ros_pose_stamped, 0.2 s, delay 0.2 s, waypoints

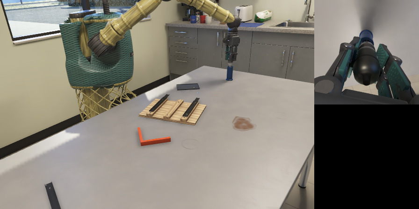R 891 25 917, -2 -2 -100, -51 86 -1, 33. Base. Camera 776 -1711 1374, -21 88 -42, 98 21 -6
pose: {position: {x: 0.8908, y: 0.0251, z: 0.9172}, orientation: {x: 0.264, y: -0.964, z: 0.009, w: 0.013}}
gripper: {position: 0.0326}
base: {forward: 0.0000, left: 0.0000, turn_left: 0.000}

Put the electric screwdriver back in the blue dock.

pose: {position: {x: 0.8908, y: 0.0248, z: 0.9089}, orientation: {x: 0.263, y: -0.965, z: 0.015, w: 0.014}}
gripper: {position: 0.0000}
